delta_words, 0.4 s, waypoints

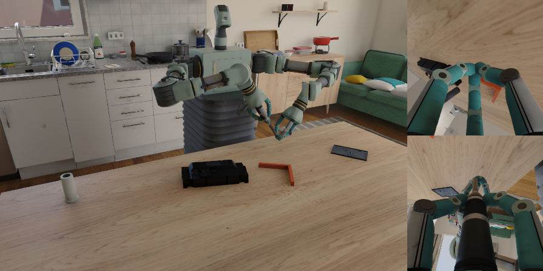R 257 428 1139, 52 82 24, -19 -16 97, 23, tips 0 -20 146, 19 10 146, -16 8 145. L 339 545 1193, -53 81 -24, 74 58 33, 0, tips 0 6 147, 4 -4 146, -4 -4 146. Base. Camera 625, 0 41 91, 100 1 0

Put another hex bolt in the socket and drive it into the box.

R away 4 tipaway 1 cw 1 close 15t501524486i472479477m515489491 L down 1 tipaway 0 open 13t500483490i481512486m519512486 B500500500
